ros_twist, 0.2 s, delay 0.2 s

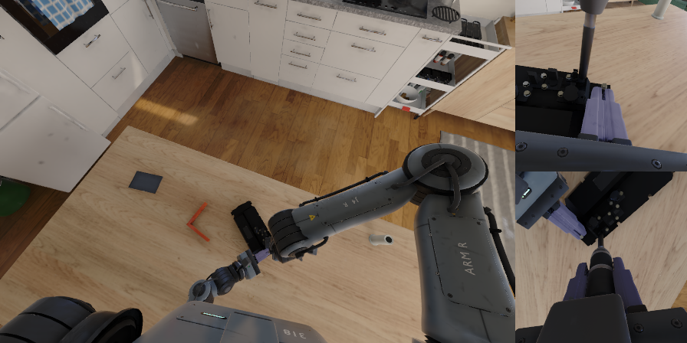R 225 -57 189, 2 3 -100, 99 17 3, 30. L 181 -37 51, 56 -71 -43, -78 -62 0, 2. Base. Head 10 68. Camera 216 10 860, 37 7 -93, 18 -98 0

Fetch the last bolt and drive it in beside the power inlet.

right_twist: {linear: {x: 0.000, y: 0.001, z: -0.012}, angular: {x: 0.00, y: 0.00, z: 0.00}}
right_gripper: {position: 0.001}
left_twist: {linear: {x: 0.000, y: 0.000, z: 0.000}, angular: {x: 0.00, y: 0.00, z: 0.00}}
left_gripper: {position: 0.000}
cmd_vel: {linear: {x: 0.000, y: 0.000}, angular: {z: 0.00}}
head: {pan: 0.00, tilt: 0.00}
